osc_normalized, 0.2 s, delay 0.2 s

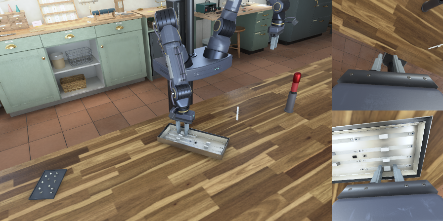R 462 -379 21, 0 0 -100, -84 -54 0, 30. L 343 340 272, 0 0 -100, 34 -94 0, 30. Base. Camera 1269 -883 742, -75 39 -53, 49 87 -6

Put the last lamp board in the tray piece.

[0.003, 0.039, 0.183, 0.002, -0.011, -0.044, 0.45, 0.000, 0.000, 0.000, 0.000, 0.000, 0.000, 0.45, 0.000, 0.000, 0.000]
